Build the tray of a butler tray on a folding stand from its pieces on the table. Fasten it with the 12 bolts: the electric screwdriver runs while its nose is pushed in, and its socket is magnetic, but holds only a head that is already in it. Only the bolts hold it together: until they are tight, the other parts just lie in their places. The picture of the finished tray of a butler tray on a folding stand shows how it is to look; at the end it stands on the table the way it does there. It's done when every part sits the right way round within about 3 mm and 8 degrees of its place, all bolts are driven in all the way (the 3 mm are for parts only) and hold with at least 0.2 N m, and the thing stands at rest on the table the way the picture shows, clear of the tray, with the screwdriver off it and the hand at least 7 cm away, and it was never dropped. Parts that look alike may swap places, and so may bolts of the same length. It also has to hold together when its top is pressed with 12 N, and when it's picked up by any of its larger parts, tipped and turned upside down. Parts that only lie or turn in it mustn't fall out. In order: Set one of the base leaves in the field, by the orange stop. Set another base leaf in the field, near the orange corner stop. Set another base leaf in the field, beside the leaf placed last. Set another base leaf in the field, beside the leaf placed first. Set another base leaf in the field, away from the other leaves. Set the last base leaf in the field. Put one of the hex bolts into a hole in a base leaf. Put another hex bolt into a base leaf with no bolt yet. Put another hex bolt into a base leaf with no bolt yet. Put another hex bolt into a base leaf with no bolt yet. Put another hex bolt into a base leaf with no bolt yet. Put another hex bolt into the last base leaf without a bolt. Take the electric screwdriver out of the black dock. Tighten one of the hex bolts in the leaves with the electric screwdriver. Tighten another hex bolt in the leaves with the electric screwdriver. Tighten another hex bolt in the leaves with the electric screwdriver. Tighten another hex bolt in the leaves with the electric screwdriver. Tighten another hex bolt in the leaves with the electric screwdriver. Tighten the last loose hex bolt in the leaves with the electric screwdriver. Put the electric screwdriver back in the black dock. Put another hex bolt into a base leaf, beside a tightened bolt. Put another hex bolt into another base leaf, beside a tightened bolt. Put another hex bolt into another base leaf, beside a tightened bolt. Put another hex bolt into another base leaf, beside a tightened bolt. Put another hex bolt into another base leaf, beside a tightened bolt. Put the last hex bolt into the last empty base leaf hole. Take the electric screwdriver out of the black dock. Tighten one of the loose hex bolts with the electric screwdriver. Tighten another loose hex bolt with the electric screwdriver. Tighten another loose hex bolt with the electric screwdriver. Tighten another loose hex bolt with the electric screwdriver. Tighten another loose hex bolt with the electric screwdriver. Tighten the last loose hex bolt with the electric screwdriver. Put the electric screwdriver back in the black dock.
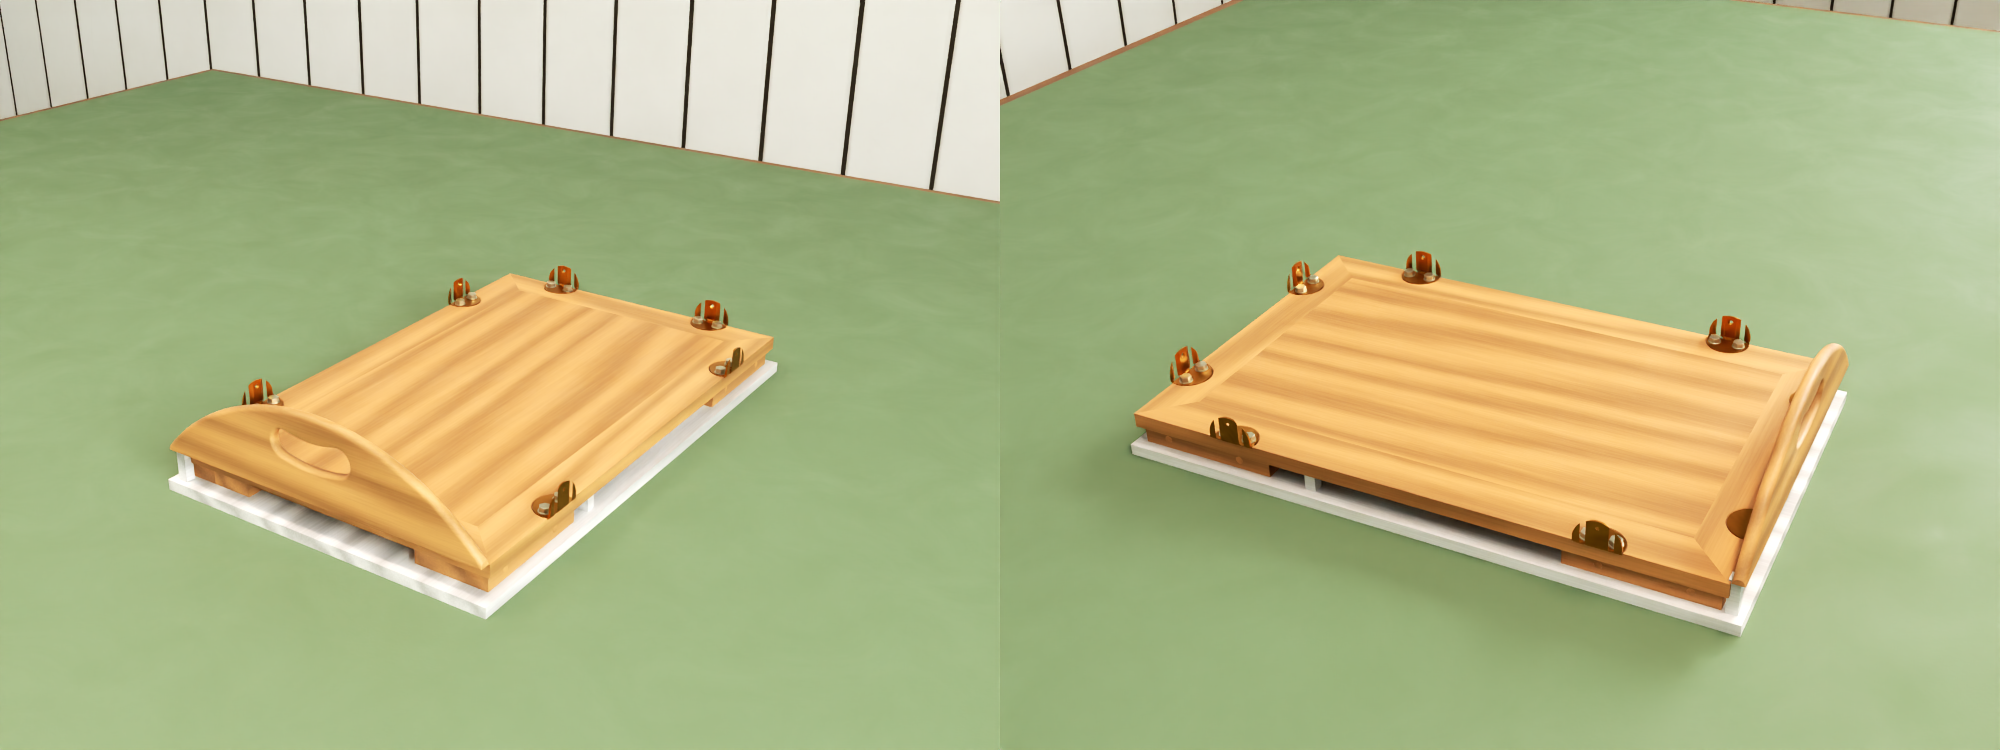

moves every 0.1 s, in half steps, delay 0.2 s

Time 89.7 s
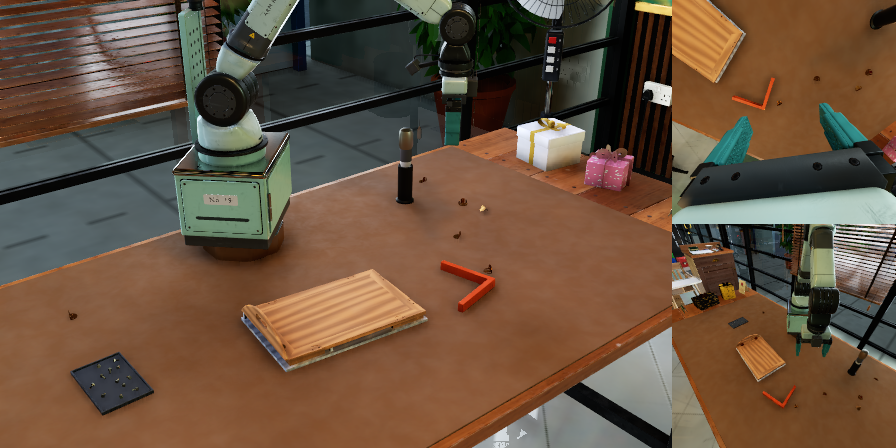C527 R559645633500600500516500599094e488548645

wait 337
R500496500
R500490500
R500484500
R500484500
R506494499
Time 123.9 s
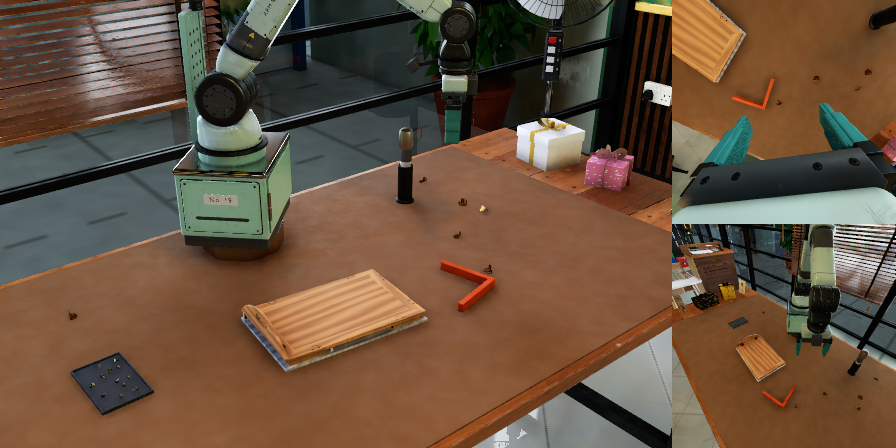C527 R559644633500600500516500599094e488548645

R513512495500498500460
R524546490500496500460
R532576486500494500460
R536592484500492500460
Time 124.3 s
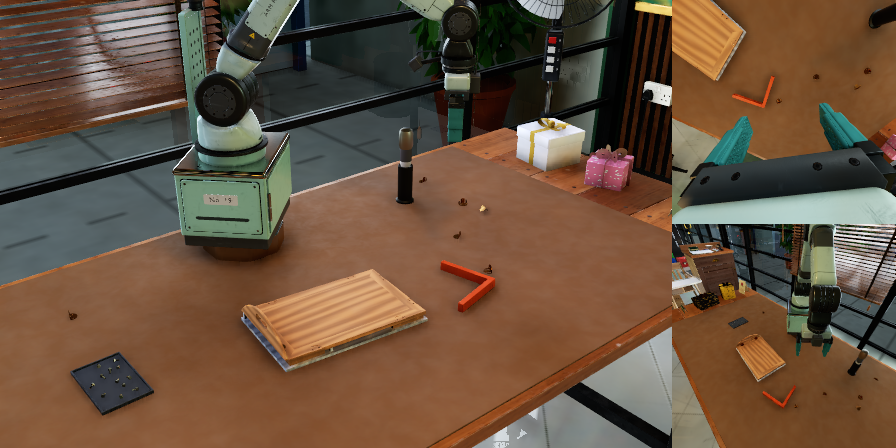C527 R561644632500600500515500599093e488548644

R537594482500488500463
R539596486500486500500
R541594487500486500500
R539596483498484499500
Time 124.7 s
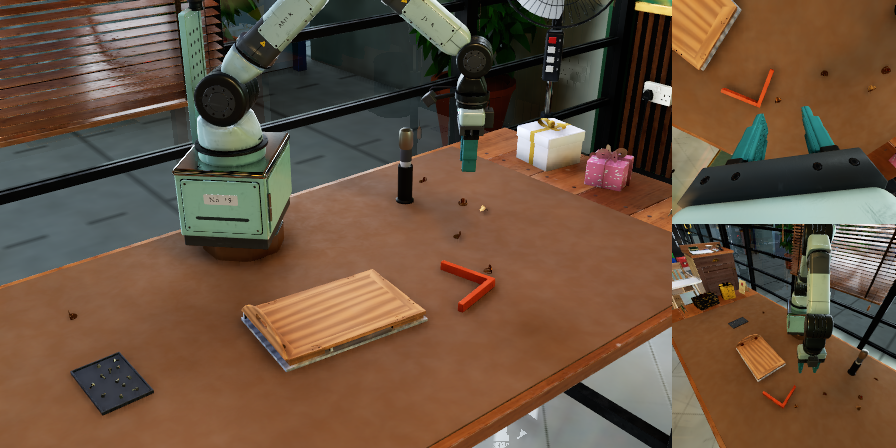C527 R568663629499600500508500600042e500558641

R537596480500484497500
R538600481501486498500
R538596481500488500500
R540600482500488500500
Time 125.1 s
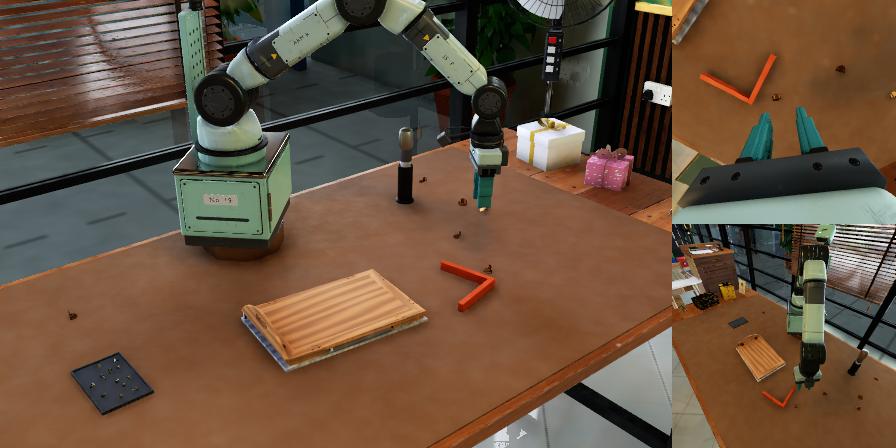C527 R576683625500600500497500600035e512572637

R537596482498490499500
R530584485500492497500
R520568490
R506548492
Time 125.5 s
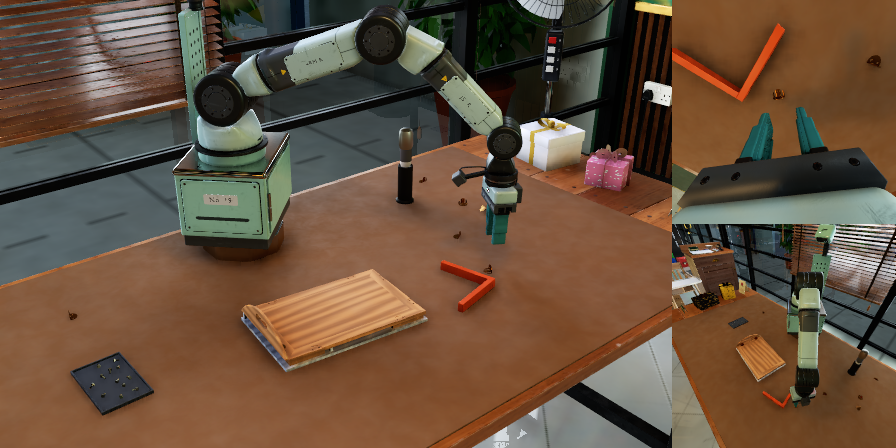C527 R584704622499600500489500599035e522591633

R493530495500500500500
R491516496
R491510499
R496504499
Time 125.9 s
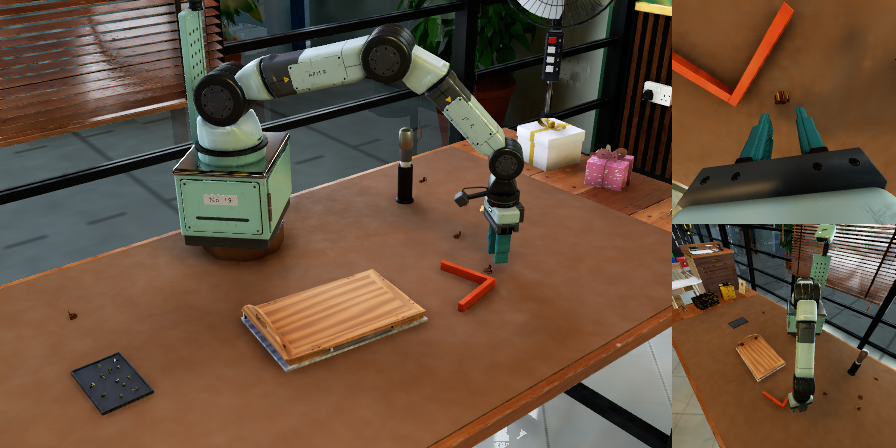C527 R585713620500600501488499599035e525600631

hold
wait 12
R500498500
R500492500
R500486500
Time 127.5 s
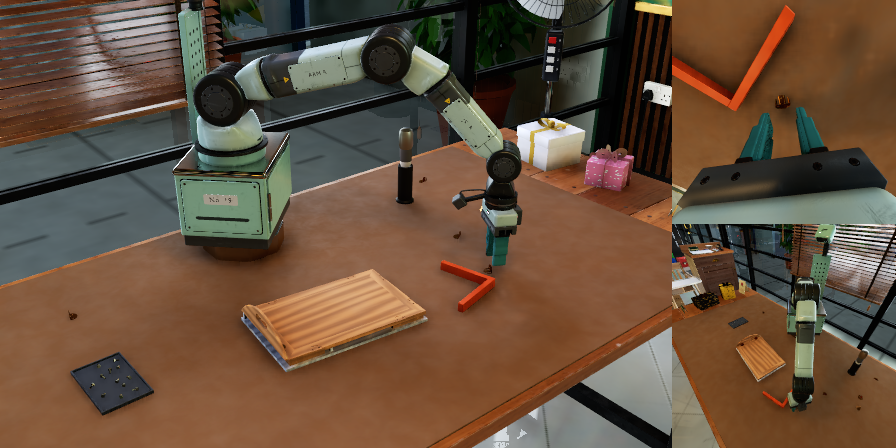C527 R584714620500600500488499599035e525600631

R500482500500500500497
R493490500
R484502498
R485518497
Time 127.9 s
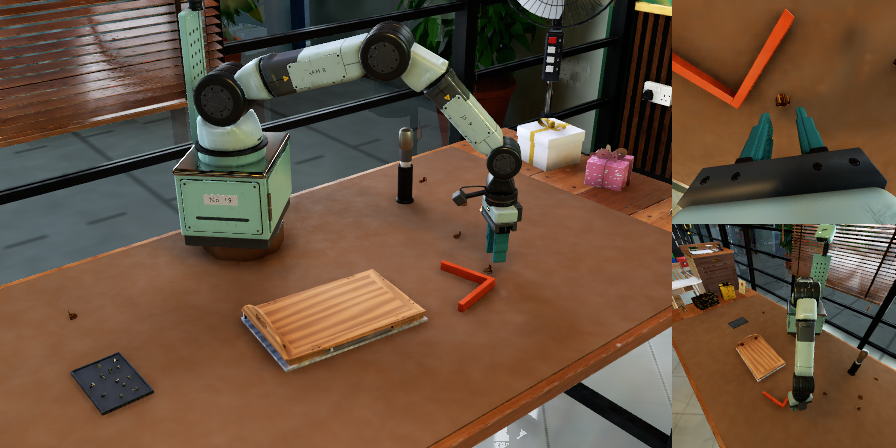C527 R584711620500600500488500599035e524598631

R493528500
R497530500
R500522500
R500516500
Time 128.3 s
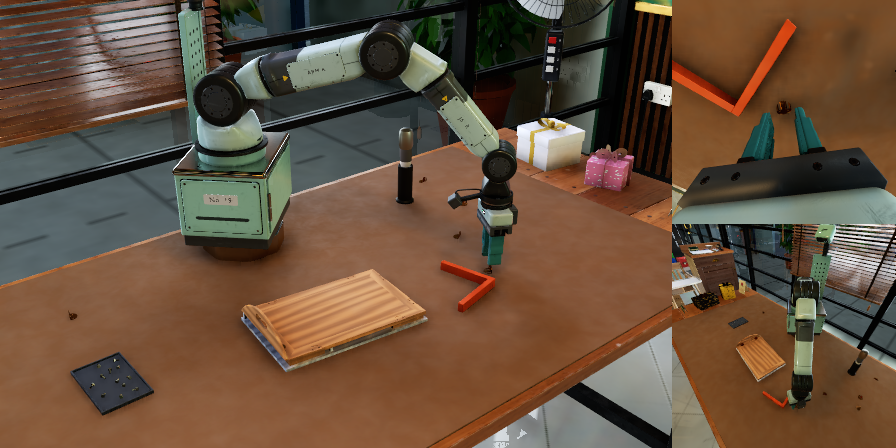C527 R582714620500600501488499599032e524599631

R503510500
R502508501
R500508500
hold
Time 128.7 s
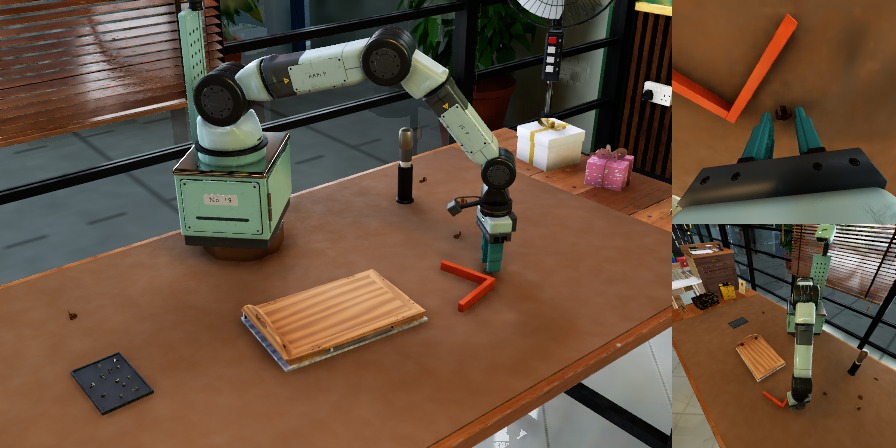C527 R582718620500600500488500599032e525601631

R500504500
hold
hold
hold
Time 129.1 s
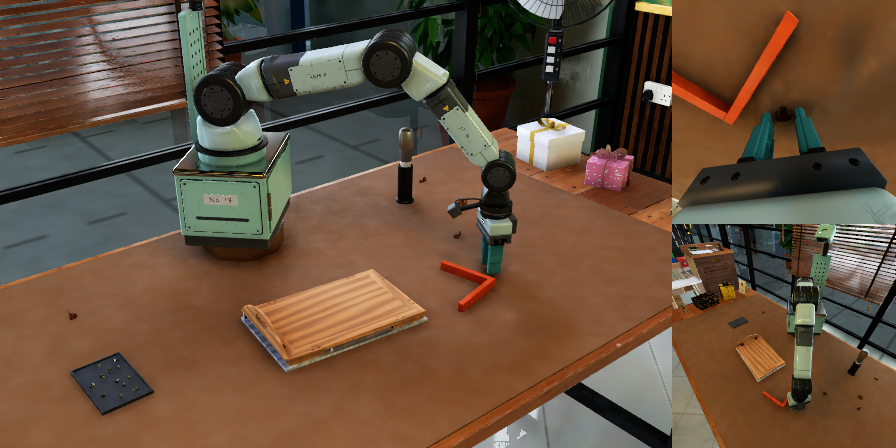C527 R582719620500600500488500599032e525602631

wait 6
R498504499
R498506499
hold
hold
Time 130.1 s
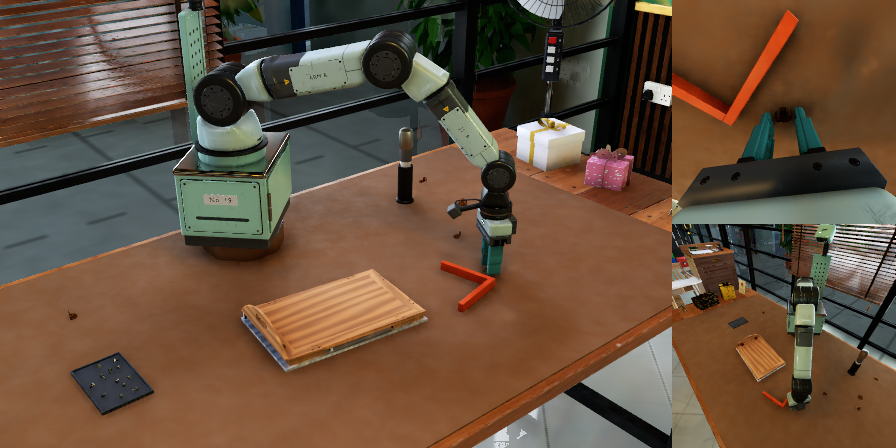C527 R582719620500600500488499599032e525603631

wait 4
R500500500500500500495
hold
hold
R500500500500500500495
hold
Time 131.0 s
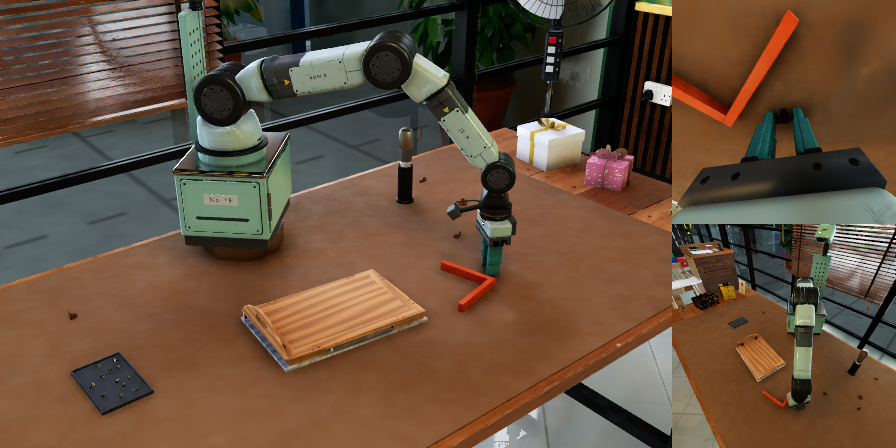C527 R582720620500600500488500599027e526603630

R500500500500500500495
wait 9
R500498500
R500496500
R500490500
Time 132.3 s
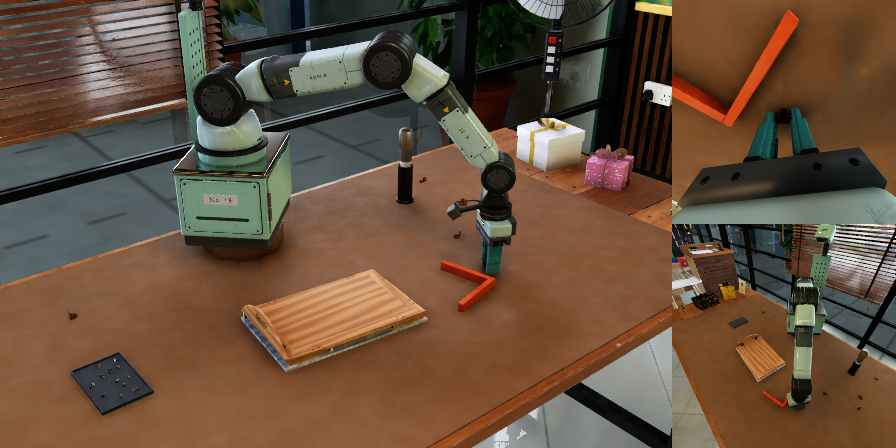C527 R582720620500600501488499599022e526603631

R500484500
R498474499
R493464495
R473464483
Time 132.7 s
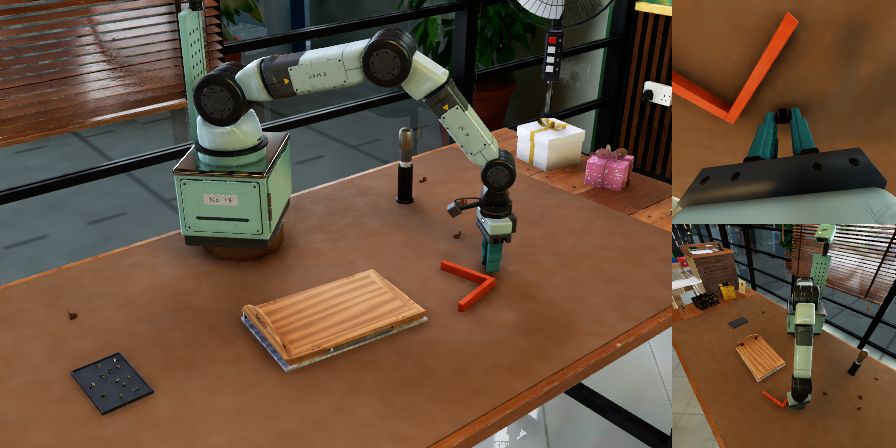C527 R582718620500600500488500599022e525601631

R440476467
R417488455
R409494455
R407496455
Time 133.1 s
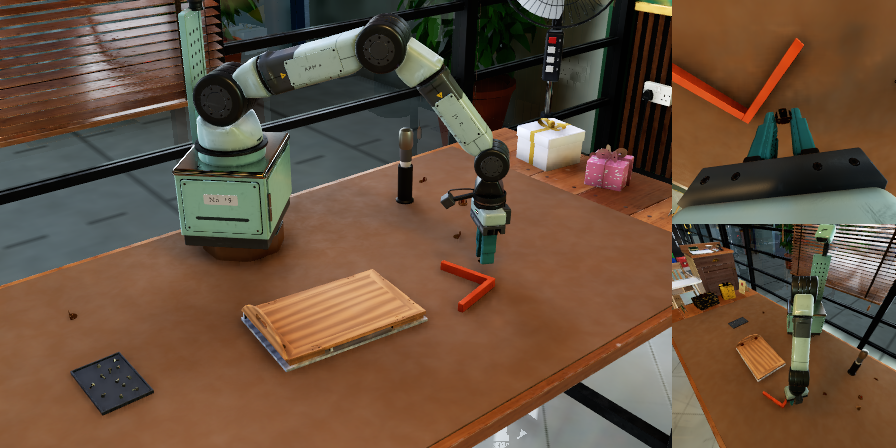C527 R573711615500600500488500599022e520590626

R408494454
R406494453
R406498453
R404498451
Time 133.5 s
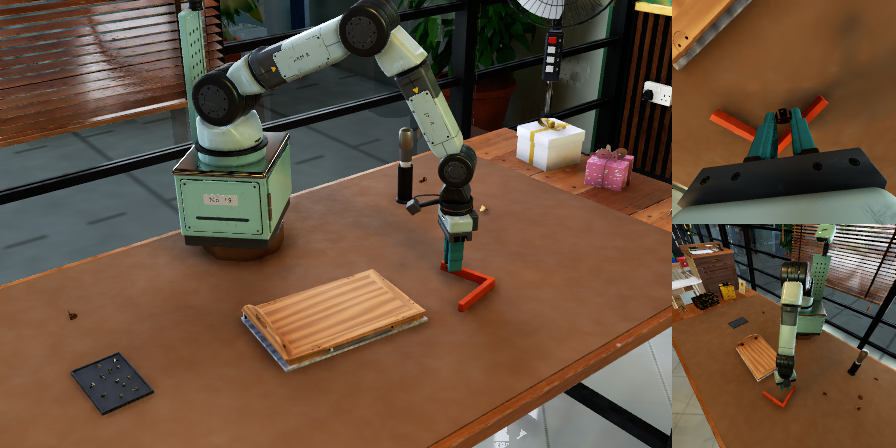C527 R556710606500600500488500599022e514583620

R410494451
R410490448
R408492449
R412496454
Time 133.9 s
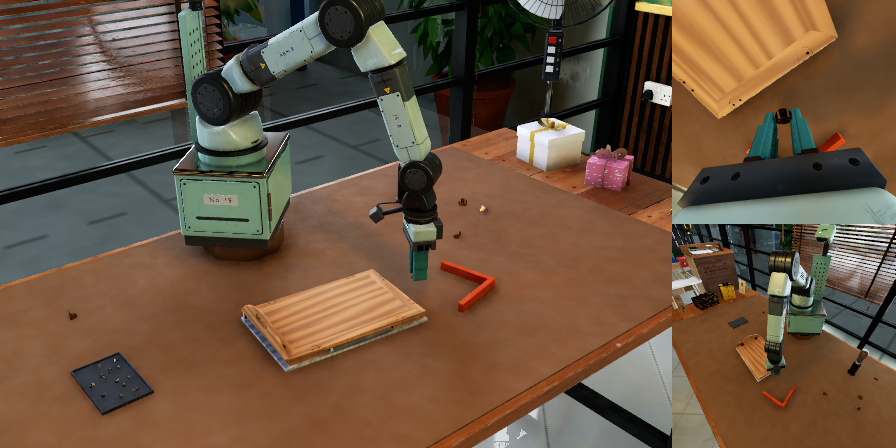C527 R537709596500600500488500599022e505577611

R426496462
R442500471
R459506478
R477514488
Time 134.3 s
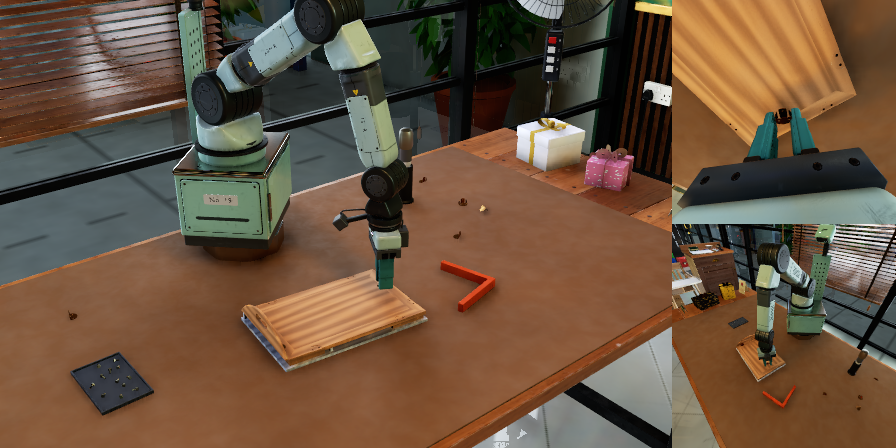C527 R519708587500600500488500599022e495573602

R491518496
R497518500
R500514500
R503508500
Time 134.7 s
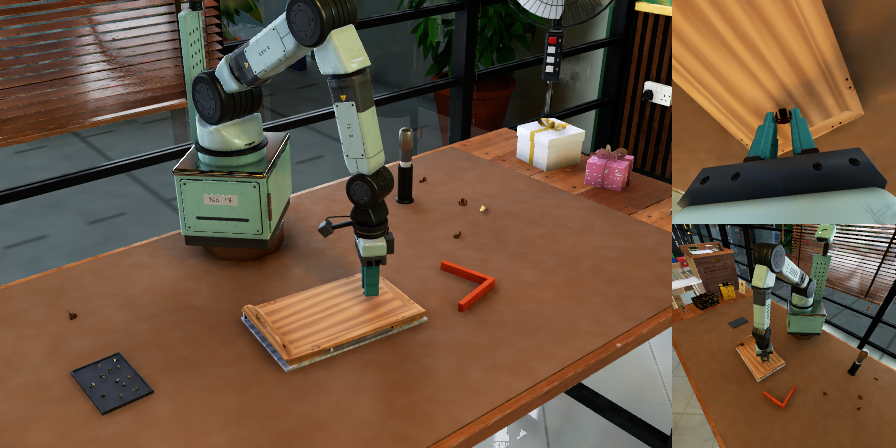C527 R513710584500600501488499599022e493574598

R502506501
R502506501
hold
R500504500
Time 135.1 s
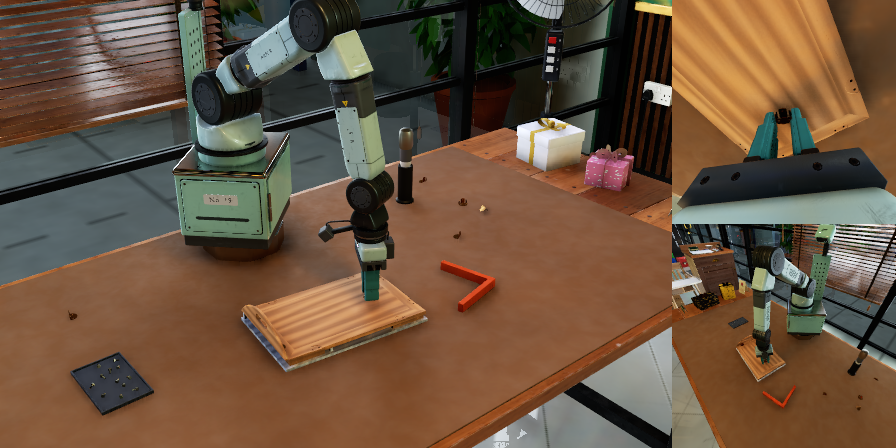C527 R513712584500600500488500599022e494576598

hold
hold
hold
hold
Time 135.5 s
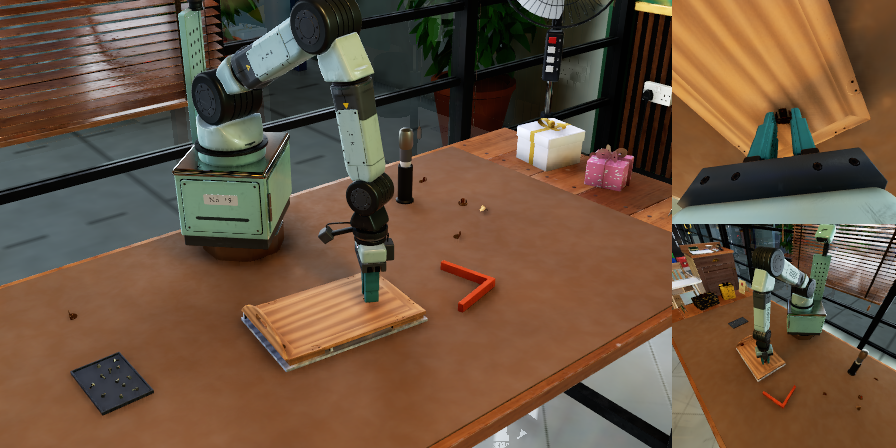C527 R513713584500600500488500599022e494577598

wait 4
R500502500
R500504500
R500504500
R500504500
hold
hold
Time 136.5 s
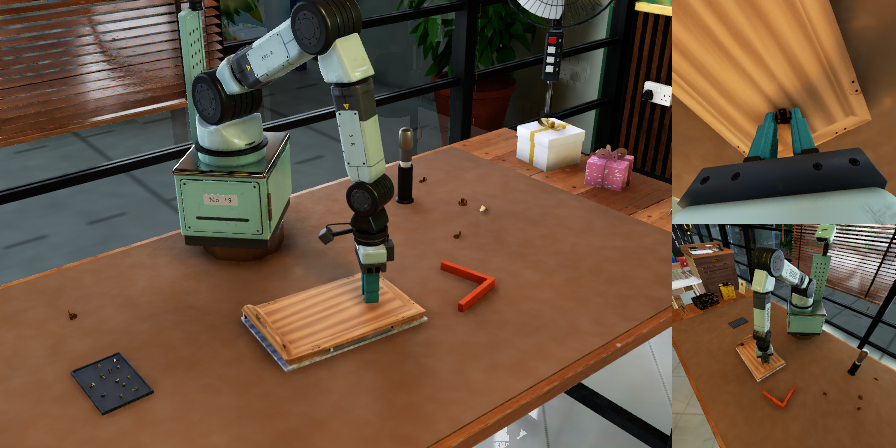C527 R513714584500600500488500599022e495577598

hold
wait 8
R500504500500500500514
R500504500500500500512
hold
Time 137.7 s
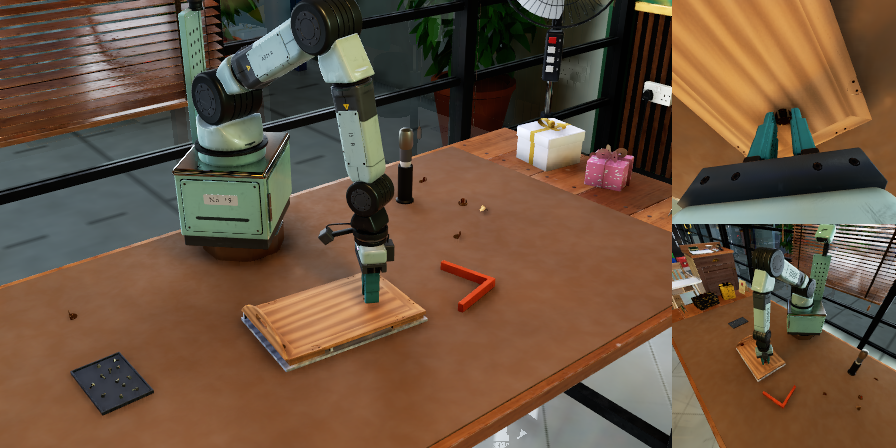C527 R513714584500600501488499599022e495577598

hold
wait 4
R500498500
R500494500
R500490500
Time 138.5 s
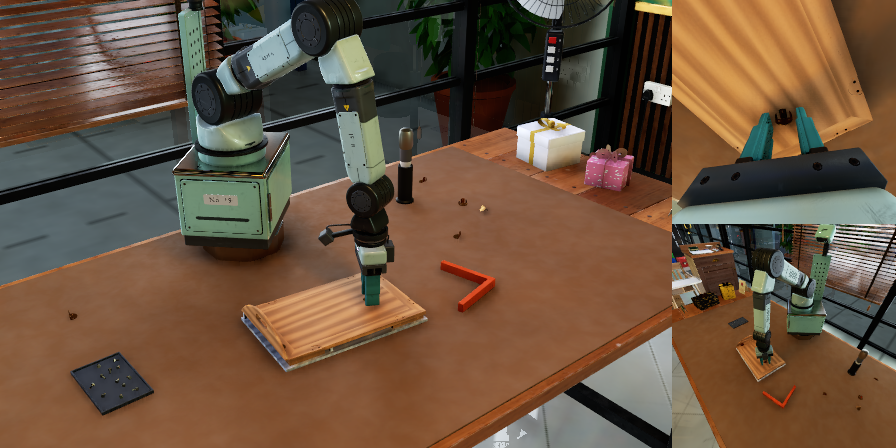C527 R513714584500600500488500599034e495577597

R500484500
R501478498
R504470501
R512466501
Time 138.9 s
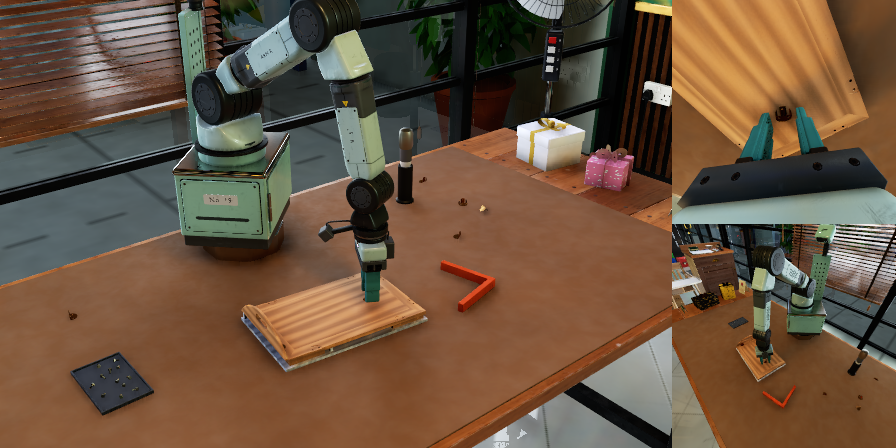C527 R513712584500600500488500599034e494576598

R523466502
R523478502
R509498501
R493514500
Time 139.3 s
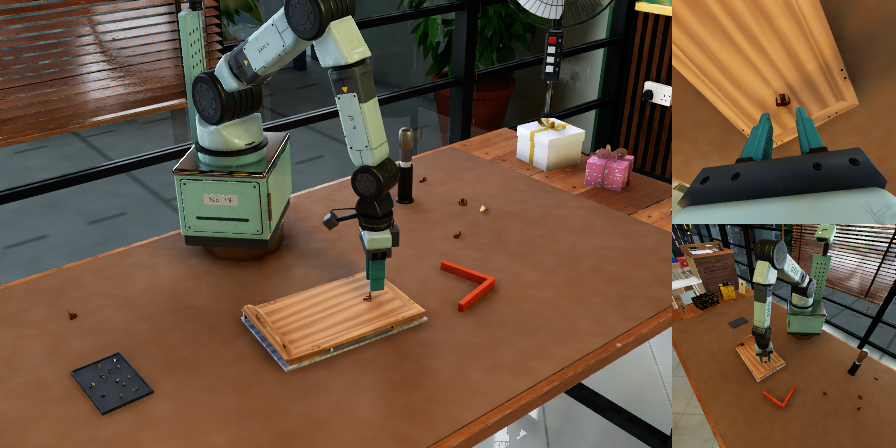C527 R517705584500600500488500599034e492571601

R488516499
R493512500
hold
hold
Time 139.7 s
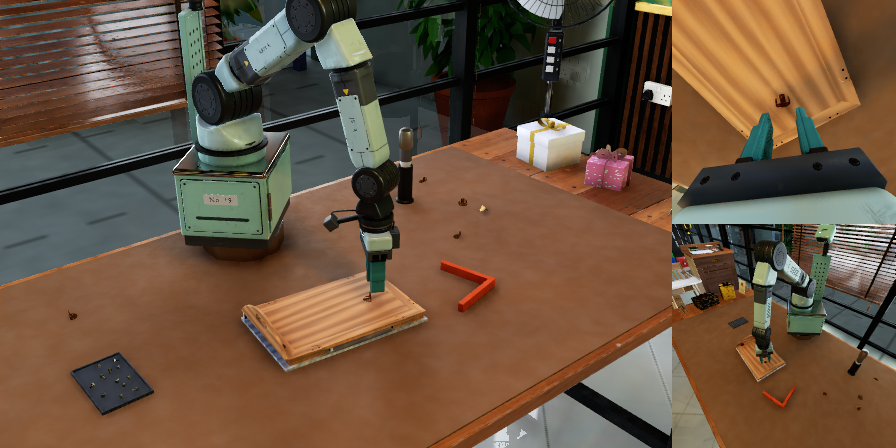C527 R516707584500600501488499599034e492572600

hold
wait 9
R496502499500502500500
R491506499500504500500
R488508499
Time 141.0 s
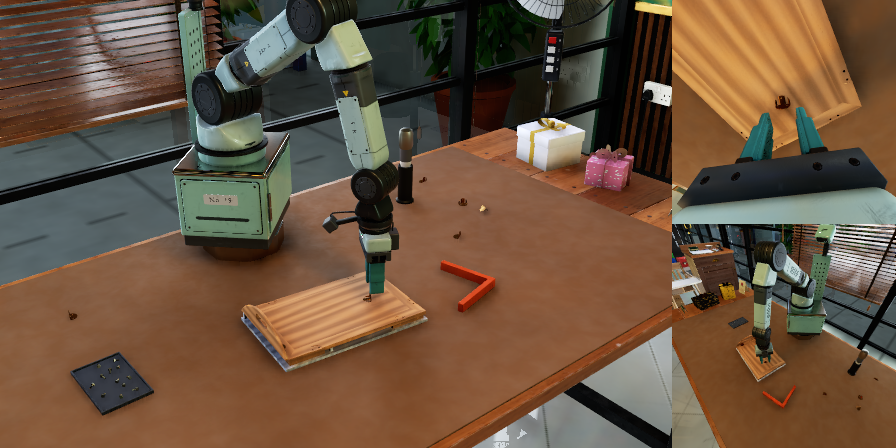C527 R516708584500600500488500599034e493572600

R491506499500502500500
R491506499
R490508500500502500500
R490508500
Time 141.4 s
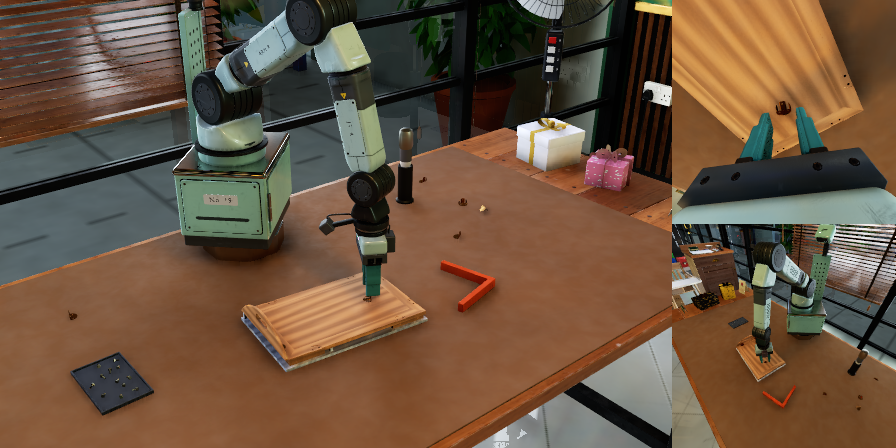C527 R514709584500600500491500600034e492573599

R488508499
R491508499500502500500
R496510499
R498510499500502500500
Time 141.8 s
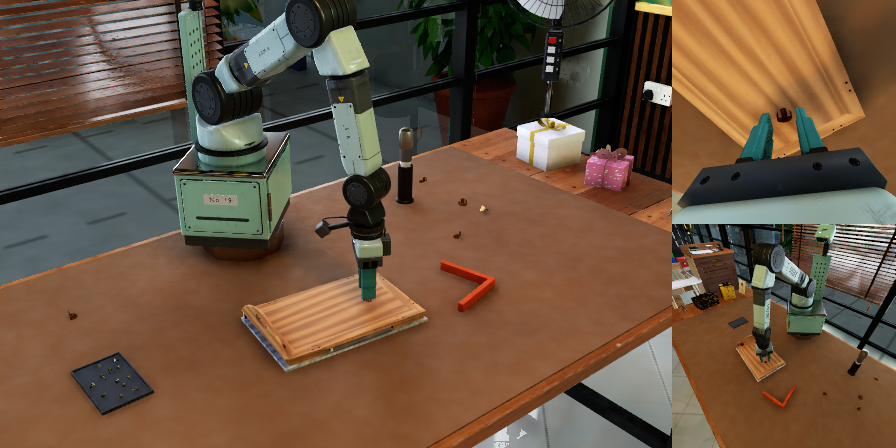C527 R511711584500600501492499600034e492574598

R498510499500502500500
R498510499
R500510500
R499508502
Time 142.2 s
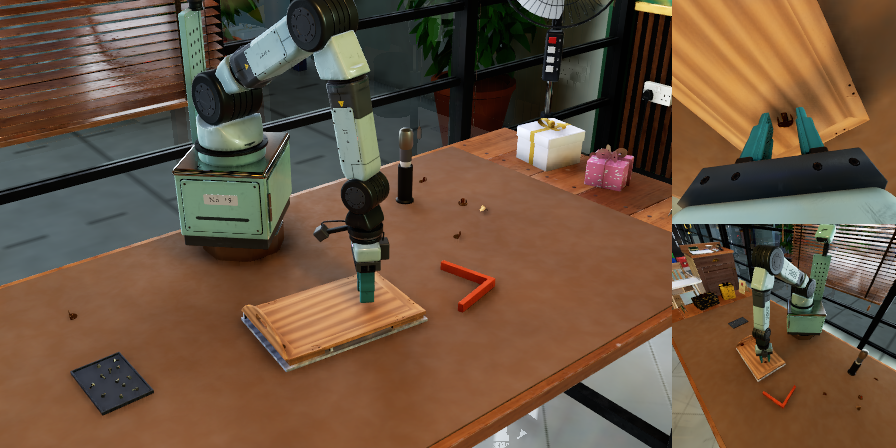C527 R511713584500600501493499600034e493576597

hold
R500502500
hold
hold
hold
